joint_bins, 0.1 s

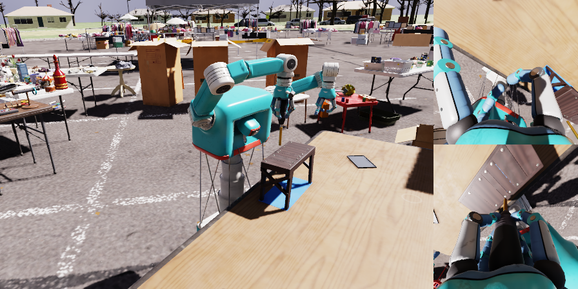R joints 130 51 -85 97 -50 94 63, 383 -100 350, 0 -1 -100, -99 -17 0, 28, tips 0 -20 122, 21 0 123, 0 21 122, -20 0 122. L joints 92 78 -54 115 -66 106 62, 386 289 279, 0 0 -100, 100 0 0, 11, tips 0 12 111, 96 0 108, 0 -12 111, -96 0 109. Torso joints 340. Base. Camera 1069 -1144 722, -67 64 -38, 70 71 -2

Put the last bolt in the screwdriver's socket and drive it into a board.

128 128 128 129 128 128 128 25 128 128 128 128 128 128 128 128 128 128 128 128 128 128 128 128 128 128 128 22 128 128 128 128 128 128 128 128 128 128 128 128 128 128 128 128
